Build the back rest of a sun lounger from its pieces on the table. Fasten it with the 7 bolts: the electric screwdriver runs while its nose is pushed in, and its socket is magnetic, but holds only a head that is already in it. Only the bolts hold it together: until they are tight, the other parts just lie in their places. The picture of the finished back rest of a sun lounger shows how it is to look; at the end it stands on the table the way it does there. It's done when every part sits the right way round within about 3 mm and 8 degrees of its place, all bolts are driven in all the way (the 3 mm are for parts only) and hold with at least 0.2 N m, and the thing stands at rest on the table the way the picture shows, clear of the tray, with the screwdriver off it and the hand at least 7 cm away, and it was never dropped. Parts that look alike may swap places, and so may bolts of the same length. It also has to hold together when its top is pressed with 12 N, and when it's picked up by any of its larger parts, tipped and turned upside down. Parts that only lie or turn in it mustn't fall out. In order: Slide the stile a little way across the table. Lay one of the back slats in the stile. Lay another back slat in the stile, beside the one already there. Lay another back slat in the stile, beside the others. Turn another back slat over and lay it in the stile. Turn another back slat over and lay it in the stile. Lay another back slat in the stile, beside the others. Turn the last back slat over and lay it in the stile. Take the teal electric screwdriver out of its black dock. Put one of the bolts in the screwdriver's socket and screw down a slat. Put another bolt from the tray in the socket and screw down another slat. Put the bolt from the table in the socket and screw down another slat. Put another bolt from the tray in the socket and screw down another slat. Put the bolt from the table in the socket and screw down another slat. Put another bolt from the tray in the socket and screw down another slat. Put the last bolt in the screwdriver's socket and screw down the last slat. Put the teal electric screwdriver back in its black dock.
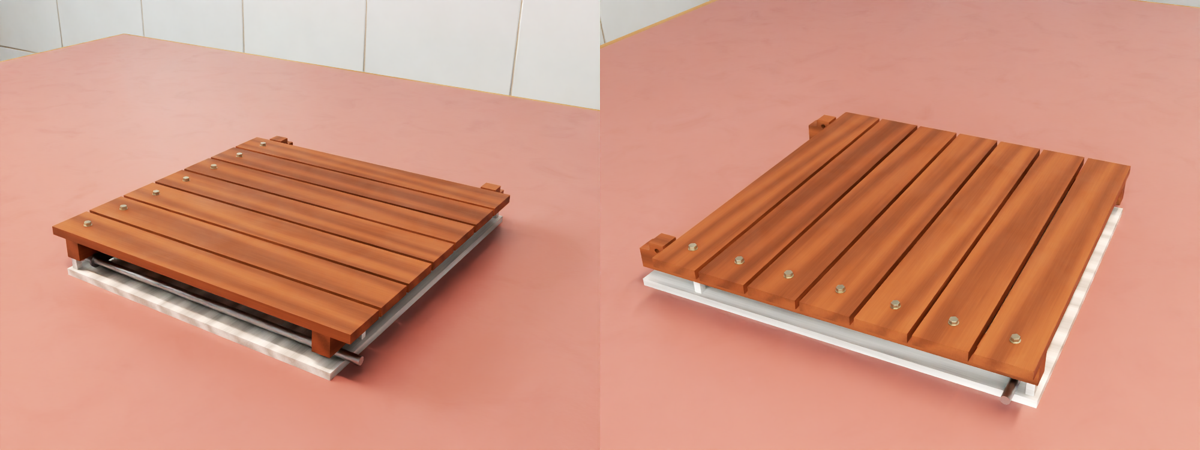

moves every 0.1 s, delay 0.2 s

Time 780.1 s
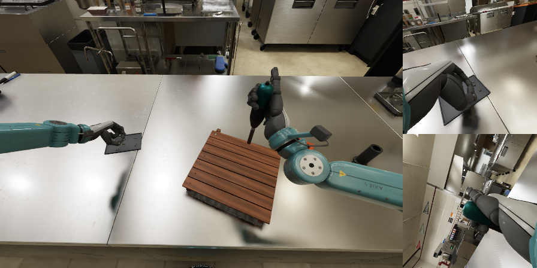C548 R523558338416461537538505592000t566597578i520530583m505525567e616574268 L423634359556583499499500400000t518460606i519447607m507455563e386551280 E500548

R458493497500492499500e475503524 L517495484500500482500
R458493497500492499500 L517495484500500481500
R456494497500492499500 L517494483500500481500
R453493497499492499500 L517493482500500481500
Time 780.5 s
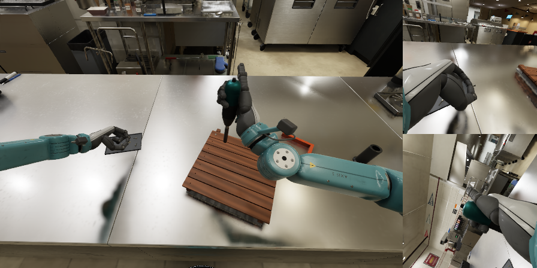C548 R504555336412461527527505596000t566597578i520530583m505525567e605577278 L431631353576564500500500400000t518460606i519447607m507455563e382558273 E500548

R453491497499492499500 L517494483500500480500
R455491497500492500500 L519495484499500480500
R458493498500492500500 L519495484499500482500
R458494498499492499500 L519494484500500482500
